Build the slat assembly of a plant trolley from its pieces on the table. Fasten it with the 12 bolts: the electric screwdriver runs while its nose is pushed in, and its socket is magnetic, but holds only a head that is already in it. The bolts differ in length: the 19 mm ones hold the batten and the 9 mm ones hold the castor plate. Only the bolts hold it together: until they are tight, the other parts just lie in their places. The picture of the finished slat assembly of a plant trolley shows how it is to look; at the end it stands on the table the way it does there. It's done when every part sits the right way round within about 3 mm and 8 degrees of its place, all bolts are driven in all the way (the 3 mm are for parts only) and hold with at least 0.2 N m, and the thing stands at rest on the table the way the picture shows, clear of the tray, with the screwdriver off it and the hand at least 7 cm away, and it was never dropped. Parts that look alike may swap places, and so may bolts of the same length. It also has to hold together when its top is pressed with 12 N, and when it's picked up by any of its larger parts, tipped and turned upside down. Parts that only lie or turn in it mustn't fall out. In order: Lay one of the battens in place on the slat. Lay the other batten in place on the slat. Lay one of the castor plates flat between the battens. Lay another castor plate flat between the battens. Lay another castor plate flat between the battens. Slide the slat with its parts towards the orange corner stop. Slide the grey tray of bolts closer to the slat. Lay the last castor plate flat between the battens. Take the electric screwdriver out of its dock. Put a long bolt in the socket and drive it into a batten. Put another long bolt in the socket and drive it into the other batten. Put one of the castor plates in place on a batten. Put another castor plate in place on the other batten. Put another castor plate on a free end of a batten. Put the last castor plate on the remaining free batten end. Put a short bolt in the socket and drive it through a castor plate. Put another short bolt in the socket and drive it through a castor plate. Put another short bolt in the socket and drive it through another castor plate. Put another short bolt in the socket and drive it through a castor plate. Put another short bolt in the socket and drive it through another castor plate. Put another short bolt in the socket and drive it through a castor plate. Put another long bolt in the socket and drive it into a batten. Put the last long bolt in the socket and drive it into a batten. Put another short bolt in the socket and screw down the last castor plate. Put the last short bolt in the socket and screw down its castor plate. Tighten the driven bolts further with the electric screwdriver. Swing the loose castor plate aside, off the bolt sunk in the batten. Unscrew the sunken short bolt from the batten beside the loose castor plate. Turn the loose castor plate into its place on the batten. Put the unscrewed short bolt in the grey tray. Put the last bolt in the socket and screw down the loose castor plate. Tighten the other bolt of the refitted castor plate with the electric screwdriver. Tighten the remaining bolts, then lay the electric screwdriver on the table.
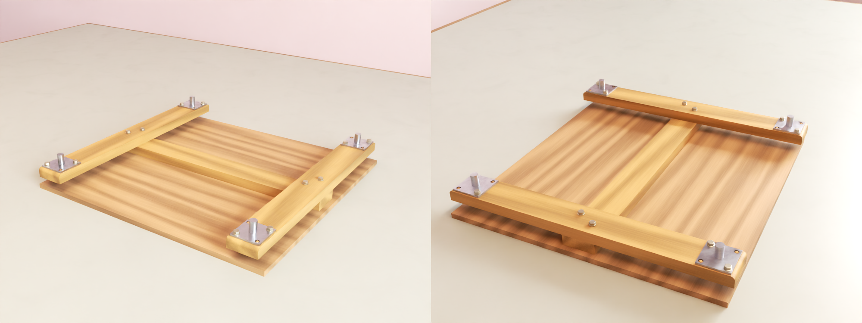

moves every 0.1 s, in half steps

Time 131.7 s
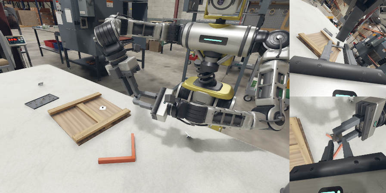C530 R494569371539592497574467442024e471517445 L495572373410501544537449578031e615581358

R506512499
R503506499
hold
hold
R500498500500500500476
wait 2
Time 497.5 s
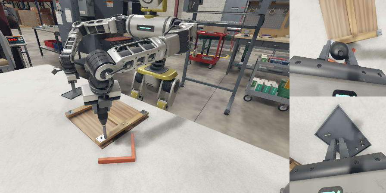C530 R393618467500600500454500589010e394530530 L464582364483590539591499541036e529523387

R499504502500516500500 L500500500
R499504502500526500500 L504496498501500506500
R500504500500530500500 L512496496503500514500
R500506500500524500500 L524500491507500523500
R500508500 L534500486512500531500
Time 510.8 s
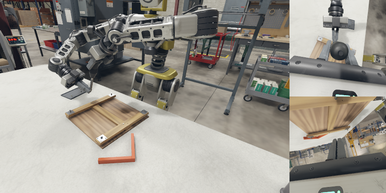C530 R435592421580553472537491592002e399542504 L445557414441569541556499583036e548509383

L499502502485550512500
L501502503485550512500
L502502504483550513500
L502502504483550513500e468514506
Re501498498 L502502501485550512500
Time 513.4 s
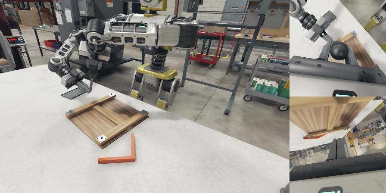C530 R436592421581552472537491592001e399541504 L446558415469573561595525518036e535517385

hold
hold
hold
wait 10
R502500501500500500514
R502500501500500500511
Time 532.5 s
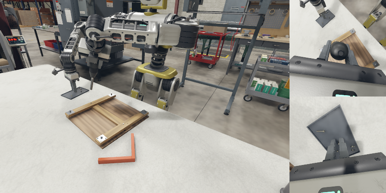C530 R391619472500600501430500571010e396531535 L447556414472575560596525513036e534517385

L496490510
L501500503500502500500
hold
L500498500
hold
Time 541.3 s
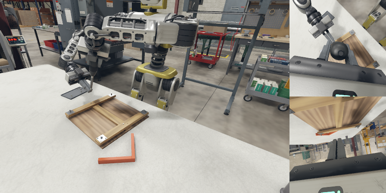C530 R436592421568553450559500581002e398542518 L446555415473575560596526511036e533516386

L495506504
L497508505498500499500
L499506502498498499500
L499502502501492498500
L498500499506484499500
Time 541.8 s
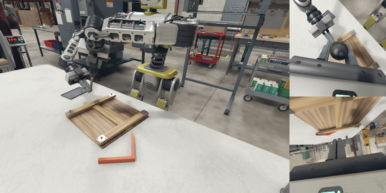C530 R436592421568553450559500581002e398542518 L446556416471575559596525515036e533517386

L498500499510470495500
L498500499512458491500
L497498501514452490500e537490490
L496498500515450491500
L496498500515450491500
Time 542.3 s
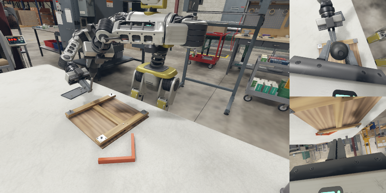C530 R436592421568553450559500581002e398542518 L445556416455572553583513554036e541516383

L498496496515450491500
L498496496515450491500e525472497
L498498496515450491500
L498498496515450491500
L498496496515450491500
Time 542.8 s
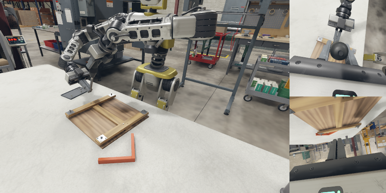C530 R436592421568553450559500581002e398542518 L444556415441570540555498584036e547509383

L500498496516450489500
L499498497514454490500e499444509
hold
L500500500500500500500
L500502500499508502500
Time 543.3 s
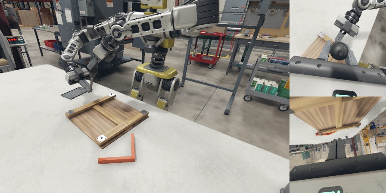C530 R436592421568553450559500581002e398542518 L444557414436571529530489595036e548501384

L500500500499504502500
hold
hold
hold
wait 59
R500500500500500500514
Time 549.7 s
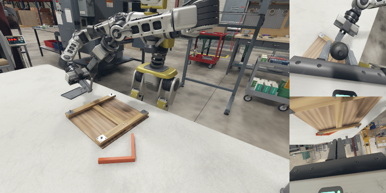C530 R436592421568553450559500581002e398542518 L444557414436571529531489594036e548502384

R500500500500500500511
hold
hold
hold
R495498504 L501496498
R490496508499498502500
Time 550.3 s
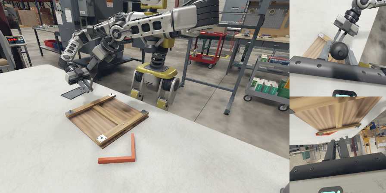C530 R435592421568553450559500581013e398542518 L444557414436571529531489594036e548502384

R481492519497494508500
R472492530492488516500 L502496501
R464498546487480529500 L503498507498504499500
R460508557484470542500 L504500512497508498500
R457514565481460549500 L507506523496516500500
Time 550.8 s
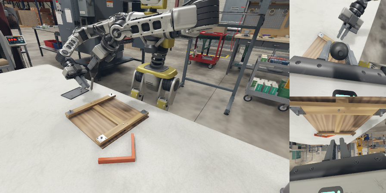C530 R428591431563563455544518588013e396538525 L444557415438572530533490594036e548502384

R458518568481454554500 L508510533494524499500
R460520569482450555500 L513512541492530497500
R458522568485448554500e498470534 L514512546490532496500
R455524569487444551500 L516512550490534496500
R455526569491442549500 L517512548489536495500
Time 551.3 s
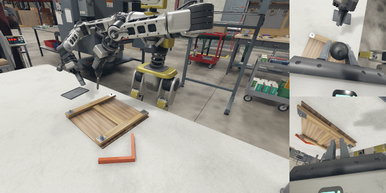C530 R416597449544584469486541590013e396531536 L448560426449576539557496582036e544505384

R455528569495440546500 L516512547489536495500
R455528569498438546500 L514512549490534496500e467498508
R457532570500436542500 L516514550490534496500
R459534571505434538500 L519512549489534495500
R457536570508434536500 L517514548489534495500
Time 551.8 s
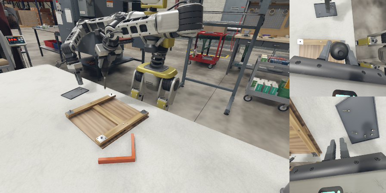C530 R406604466523596484431527567013e397527543 L452563438464582545578500562036e536505386

R457536565510436534500 L515512544490534496500
R464536555511446528500 L515512544491536495500
R472536541509458520500 L515510544491536495500
R483536527507472511500 L516512543490534496500e460492520
R492534516505486508500 L515514540490530496500
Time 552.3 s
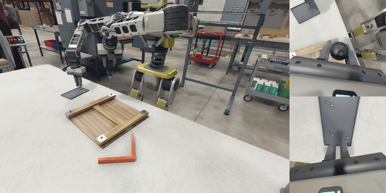C530 R397614480502600499403503526013e398528546 L456567450483587546594500534036e525506389

R499526506 L514518534490526496500
R499516502 L509522527494520499500
R500506500500500500500 L506524518497512498500
L502522508498506499500
L501518503
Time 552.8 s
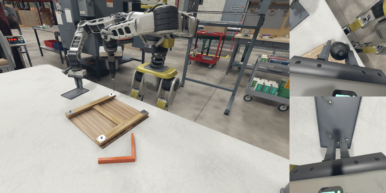C530 R396619482500600500402500522013e398530545 L458573457493590542599500516036e519507393

L501512498
L501504498
hold
hold
hold
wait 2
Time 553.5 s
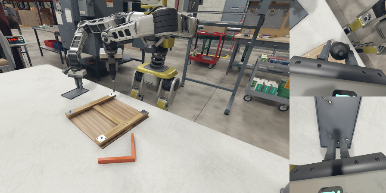C530 R396618482500600500403500522013e398530545 L459575457493590542599500516036e519509393

hold
hold
hold
hold
hold
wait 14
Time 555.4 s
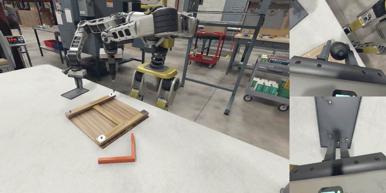C530 R396618482500600500403500522013e398530545 L459575457493590542599500516036e519509393

hold
hold
hold
hold
hold
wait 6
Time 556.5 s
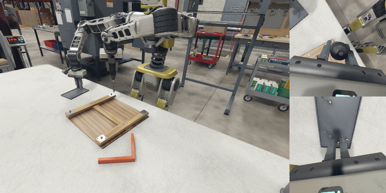C530 R396618482500600500403500522013e398530545 L459575457493590542599500516036e519509393

R500502500 L500500500
R500506500500498500500 L498508499
R501512498 L498516499
R499516497500498500500 L500514500
R500514500 L500510500
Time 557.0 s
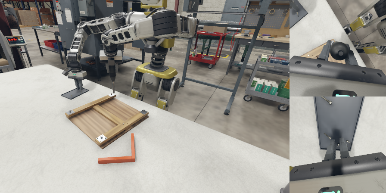C530 R396621481500600500402500521013e398531544 L458578457493590542599500516036e518510393

R501510503 L500506500
L500504500
R500504500 L502500501
R498502499500500500494
L500502500
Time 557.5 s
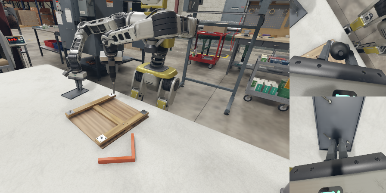C530 R396622482500600500402500521006e398531544 L458579458493590542599500516036e518511393

L498502496
L499502497
R500502500500500500497 L503502499
L500502500
L497502498
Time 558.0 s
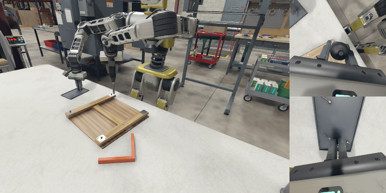C530 R396622482500600500402500521006e398531544 L458579457493590543599500516036e519511393

R500502500500500500506 L499502497
L505502496
L504502498
L499504502
hold
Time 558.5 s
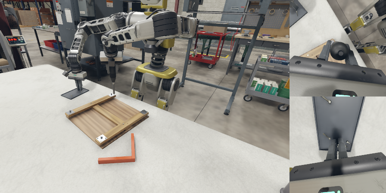C530 R396622482500600500402500521006e398531544 L459579457493590543599500516036e519511392

hold
hold
hold
hold
hold
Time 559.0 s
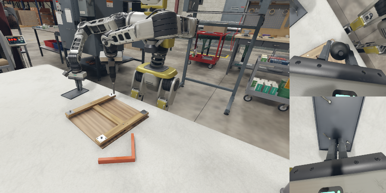C530 R396622482500600500402500521006e398531544 L458579457493590542599500516036e518511393

hold
hold
hold
hold
hold
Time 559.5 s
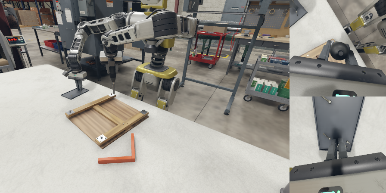C530 R396622482500600500402500521006e398531544 L458579457493590542599500516036e518511393

hold
hold
hold
hold
hold
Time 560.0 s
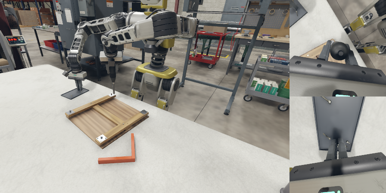C530 R396622482500600500402500521006e398531544 L458579457493590542599500516036e518511393

hold
hold
hold
hold
hold
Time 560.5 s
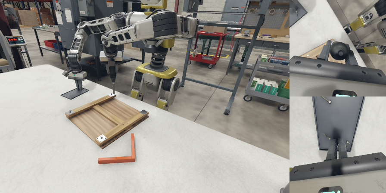C530 R396622482500600500402500521006e398531544 L458579457493590542599500516036e518511393

hold
hold
hold
hold
hold
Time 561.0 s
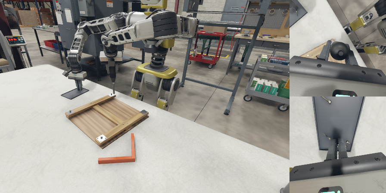C530 R396622482500600500402500521006e398531544 L458579457493590542599500516036e518511393

L499500502
L499496502
hold
Le499494502
Re498496496 L498500499
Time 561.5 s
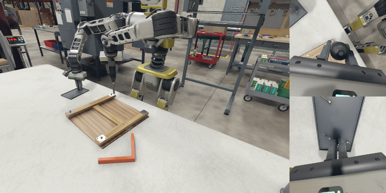C530 R396622482500600500402500521006e398531544 L458579457493590542599500516036e518511393

hold
L498500499
L502500501
hold
L497498501
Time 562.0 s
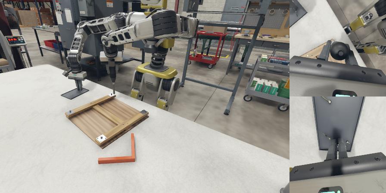C530 R396622482500600500402500521006e398530543 L459579457493590542599500516036e518510393

L497498498
L501498498
L503498499
L500500504
hold
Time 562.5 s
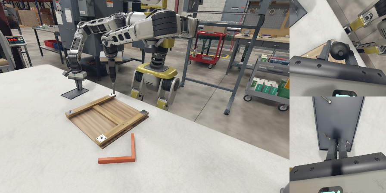C530 R396622482500600500402500521006e398530543 L458580458493590542599500516036e518510393

L498500499
hold
hold
hold
hold
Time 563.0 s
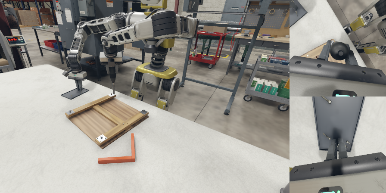C530 R396622482500600500402500521006e398530543 L458580457493590542599500516036e518511393

hold
hold
hold
hold
hold
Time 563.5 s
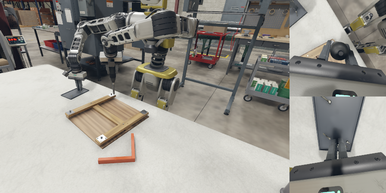C530 R396622482500600500402500521006e398530543 L458580457493590542599500516036e518511393

hold
L501500498
R500496500 L501502498
R501492498500496500500 L500504500
R496486491500484500500 L500506500
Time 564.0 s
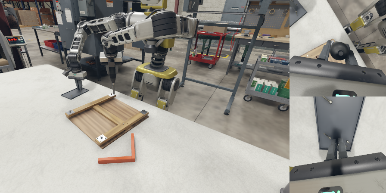C530 R396621481500600500402500518006e398530544 L458580457493590543599500516036e518511393

R491486480500468500500 L500510500
R487492468500452500500 L500510500
R487500464500446500500 L500512500
R492508471500458500500
R496512483500476500500
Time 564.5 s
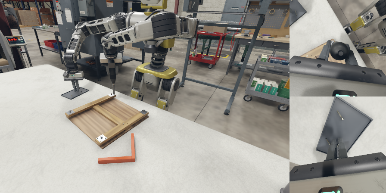C530 R393620474500600500402500481006e396532538 L458581457494590543599500516036e518512393

R498512492499490502500
R499508497500496500515 L500508500
R500504500500500500506
R500502500500500500500
hold
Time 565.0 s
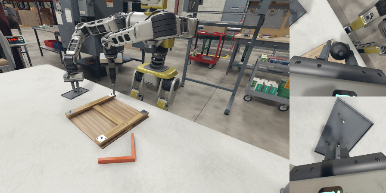C530 R393622473500600500403500477012e396533537 L458581457494590543599500516036e518512393

hold
hold
L500510500
hold
hold
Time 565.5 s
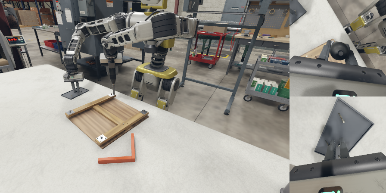C530 R393622473500600500403500477012e396533537 L458581457494590543599500516036e518512393

R500498500
R500494500
R499488502
R499484506500500500503
R495488516
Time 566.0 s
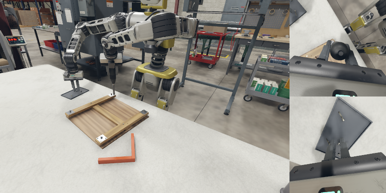C530 R393619474500600500403500477015e396532538 L458582457494590543599500516036e518512393

R494492522500500500496 L500508500
R494496522
R496498518
hold
hold
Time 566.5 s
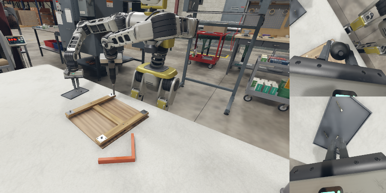C530 R392618479500600500403500477010e397530542 L458582457493590542599500516036e518512393

R500502500 L500508500
hold
L500510500
hold
hold
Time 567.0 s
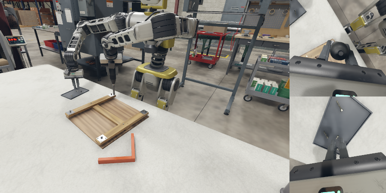C530 R392619479500600500403500477010e397530542 L458582457494590543599500516036e518512393

hold
hold
hold
hold
hold
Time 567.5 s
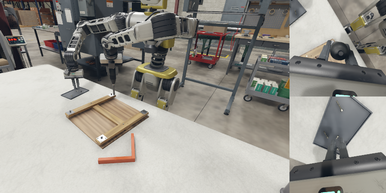C530 R392619479500600500403500477010e397530542 L458582457493590542599500516036e518512393

L498510499
hold
hold
hold
L500510500
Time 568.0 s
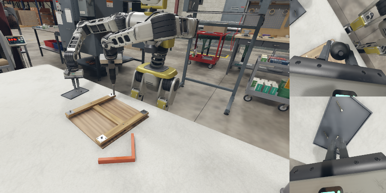C530 R392619479500600500403500477010e397530542 L458582457494590543599499516036e518512393

hold
hold
hold
hold
L500512500
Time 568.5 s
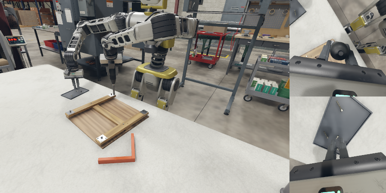C530 R392619479500600500403500477010e397530542 L458582457494590543599500516036e518512393

hold
hold
hold
hold
hold
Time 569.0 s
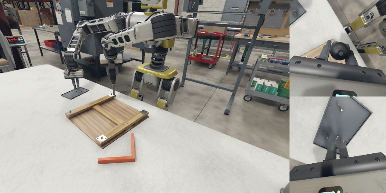C530 R392619479500600500403500477010e397530542 L458582457494590543599500516036e518512393

hold
hold
hold
hold
hold
